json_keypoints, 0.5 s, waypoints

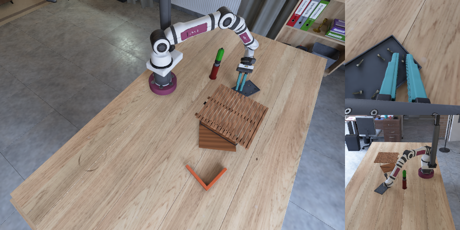R 401 221 22, 26 -69 -68, -94 -35 0, 13. Camera 410 -489 725, -28 41 -87, 82 57 0
{"arm": {"points": [370.3, 303.8, 103.0, 416.7, 227.0, 21.6, 385.6, 215.4, 21.6]}}

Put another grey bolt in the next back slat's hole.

{"arm": {"points": [370.3, 303.7, 99.1, 416.7, 227.0, 17.6, 385.6, 215.4, 17.6]}}
